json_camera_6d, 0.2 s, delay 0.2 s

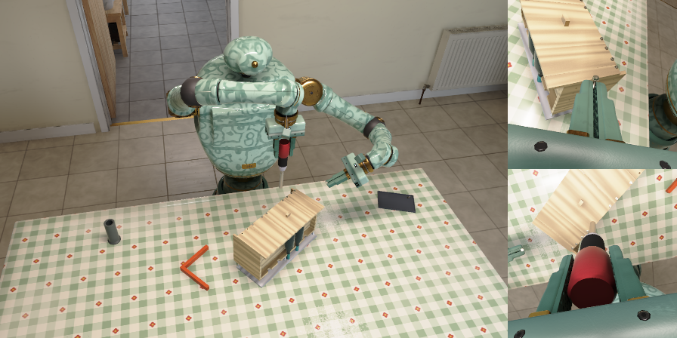R 92 -51 1371, -1 76 65, -98 12 -15, 36. L 268 49 1555, -85 48 22, -27 -76 60, 2. Base. Camera 1318, 1 -74 -67
{"right": {"position": [0.092, -0.051, 1.371], "rotation": [0.194, 0.636, -0.747, -0.981, 0.119, -0.153], "gripper": 0.036}, "left": {"position": [0.268, 0.049, 1.555], "rotation": [-0.454, -0.448, -0.770, -0.266, -0.757, 0.597], "gripper": 0.002}, "base": [0.000, 0.000, 0.000]}

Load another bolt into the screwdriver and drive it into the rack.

{"right": {"position": [0.091, -0.052, 1.371], "rotation": [0.194, 0.641, -0.743, -0.981, 0.124, -0.149], "gripper": 0.000}, "left": {"position": [0.185, 0.043, 1.494], "rotation": [-0.262, -0.610, -0.748, -0.209, -0.721, 0.661], "gripper": 0.000}, "base": [0.000, 0.000, 0.000]}
